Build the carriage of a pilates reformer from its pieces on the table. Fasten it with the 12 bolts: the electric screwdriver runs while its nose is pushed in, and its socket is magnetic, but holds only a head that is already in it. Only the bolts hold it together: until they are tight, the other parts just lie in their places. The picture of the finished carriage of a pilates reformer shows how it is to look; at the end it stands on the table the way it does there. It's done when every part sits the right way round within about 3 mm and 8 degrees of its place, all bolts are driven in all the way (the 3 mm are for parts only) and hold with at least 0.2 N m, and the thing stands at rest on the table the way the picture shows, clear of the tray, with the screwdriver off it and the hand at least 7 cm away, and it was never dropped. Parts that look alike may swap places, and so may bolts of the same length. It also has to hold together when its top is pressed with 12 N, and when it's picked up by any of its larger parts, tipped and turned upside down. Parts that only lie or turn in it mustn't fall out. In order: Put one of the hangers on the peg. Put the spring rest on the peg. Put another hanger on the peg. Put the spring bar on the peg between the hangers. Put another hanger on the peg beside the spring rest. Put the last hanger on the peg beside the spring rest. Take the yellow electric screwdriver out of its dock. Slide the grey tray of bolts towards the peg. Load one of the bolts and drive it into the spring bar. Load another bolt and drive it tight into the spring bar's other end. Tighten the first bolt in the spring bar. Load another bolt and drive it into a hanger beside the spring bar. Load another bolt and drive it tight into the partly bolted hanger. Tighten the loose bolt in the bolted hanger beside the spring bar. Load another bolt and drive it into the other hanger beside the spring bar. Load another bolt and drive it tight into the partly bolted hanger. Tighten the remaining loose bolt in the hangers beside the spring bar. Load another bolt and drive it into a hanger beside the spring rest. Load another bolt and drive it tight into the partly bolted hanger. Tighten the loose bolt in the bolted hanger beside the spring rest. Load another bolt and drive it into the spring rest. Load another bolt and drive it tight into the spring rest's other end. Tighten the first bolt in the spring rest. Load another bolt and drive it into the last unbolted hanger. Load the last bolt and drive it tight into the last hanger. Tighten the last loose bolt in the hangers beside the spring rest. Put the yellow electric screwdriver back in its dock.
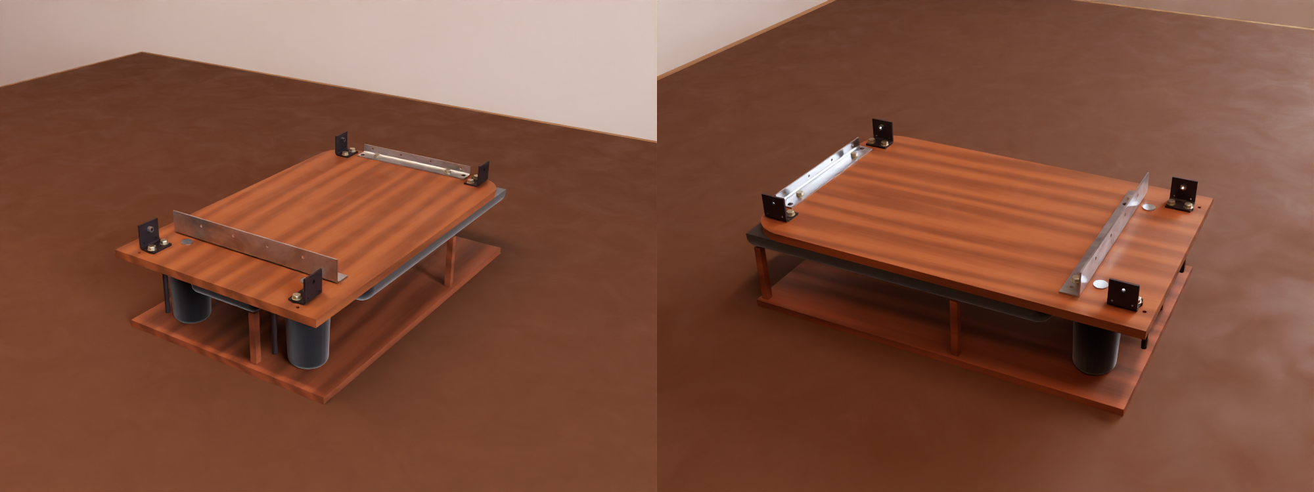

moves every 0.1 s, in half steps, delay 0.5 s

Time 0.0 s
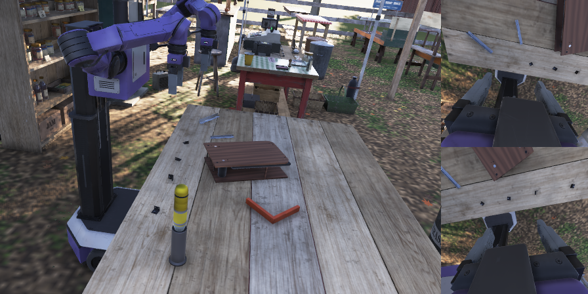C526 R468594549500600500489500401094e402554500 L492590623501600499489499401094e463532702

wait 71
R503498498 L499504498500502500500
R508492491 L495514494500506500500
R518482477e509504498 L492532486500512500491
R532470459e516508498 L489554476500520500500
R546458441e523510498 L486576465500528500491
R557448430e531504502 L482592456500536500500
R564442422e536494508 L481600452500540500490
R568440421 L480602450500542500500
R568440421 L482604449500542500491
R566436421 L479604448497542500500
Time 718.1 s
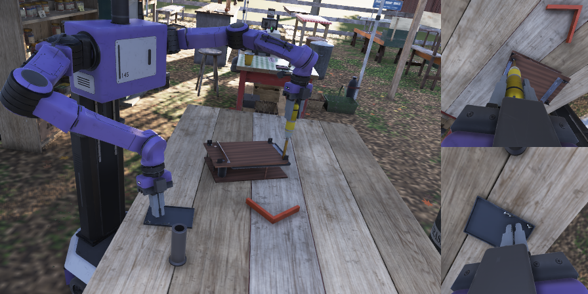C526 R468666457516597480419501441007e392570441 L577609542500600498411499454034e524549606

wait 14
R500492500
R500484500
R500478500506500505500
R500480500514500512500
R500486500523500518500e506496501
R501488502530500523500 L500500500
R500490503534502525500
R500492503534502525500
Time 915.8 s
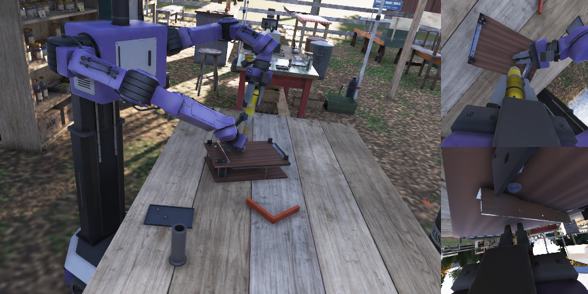C526 R535650551538567564415499552013e450573479 L541604561488596476413478456034e515549650

R476460465497500500500 L534464515505500496500
R468458457494498502500 L562476516511500492500
R452466439486496505500 L589492518519500488500
R437478420480492510503e464430455 L601502522520500487500
R425486406476492511500 L608508524522500486500
R417490402474490512495 L608512524522500486500
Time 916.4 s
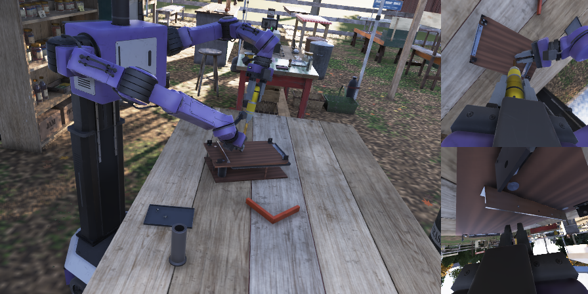C526 R534647549538567564415499552013e449570477 L542600562488596476413478456034e515548651

R414496402472490513500e454432465 L589518518517500490500
R415504404472490513500 L560528513511500492500e515514466
R418510404472490513500 L530534507
R418514404472490513500 L512532503
R418516404472490513500 L503522500
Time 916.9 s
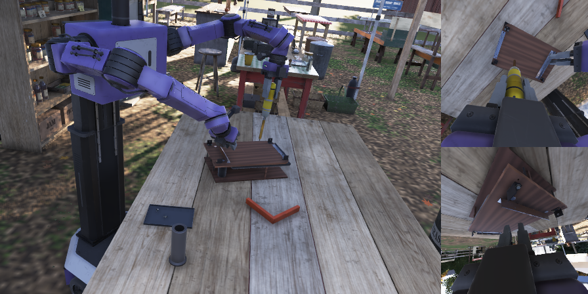C526 R523641535534575557413501550016e442556467 L560599566495599489412490454034e518544642

R417520402472492513503e462460486 L500516500
R417526402472492513500
R420530403474492512495 L498502501
R421536404474490512500
R422540406474490512500e480482497
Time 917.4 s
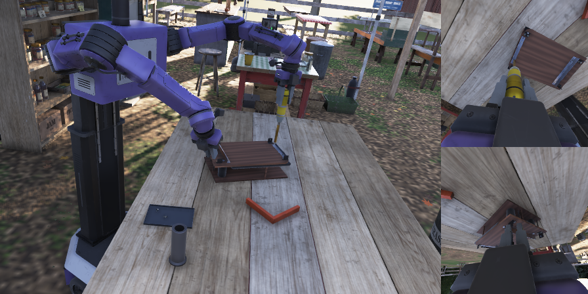C526 R505641514524587543410503543011e431542460 L573605569500600497411499454034e521546635

R422544406472492513500 L500502500
R420546407472492513500e490490500
R424546405474492512500
R428546407474492512500
R441550422477492510500
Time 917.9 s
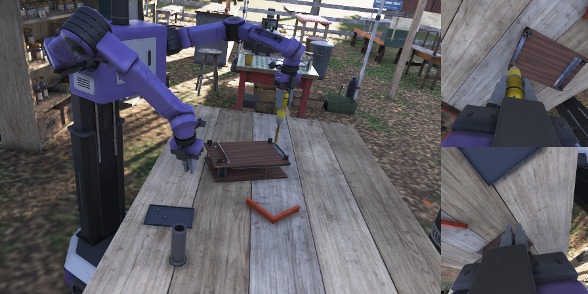C526 R487647492514596526407503537009e423535458 L573607569501600497411499454034e521546635

R456552441483494508500
R475548466e522524503
R489538486
R498524497
R500512500498500501500
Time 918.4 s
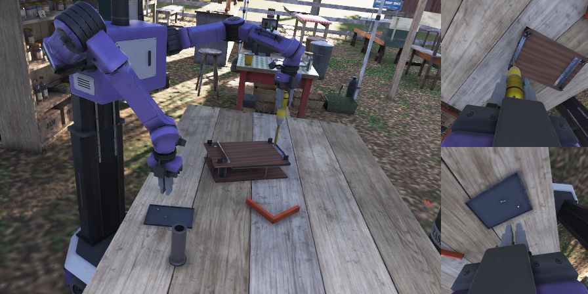C526 R470657472504600508405502531009e421533457 L573607569500600497411499454034e521546635

hold
hold
hold
hold
hold
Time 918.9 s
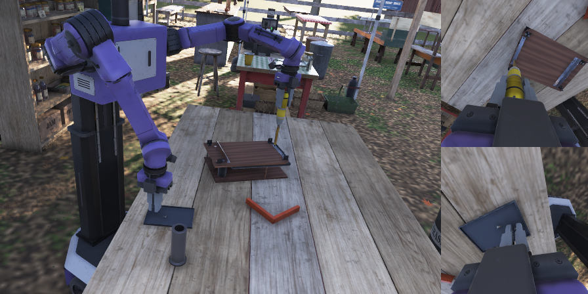C526 R464666464501600501404500528009e425536458 L573607569500600497411499454034e521547635

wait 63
R500504500500498500500 L501500502
R500510500 L502500503
R501516502500496500500 L504500505
R501516502500496500500
L501502502
L499502498
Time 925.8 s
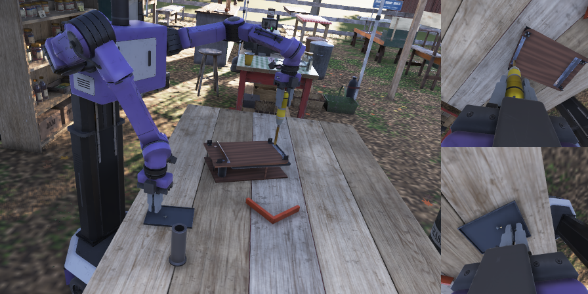C526 R464667464500600500404500528009e426537459 L573607569500600497411499454034e521547635

L498502497
L498502497502500499500
hold
hold
hold
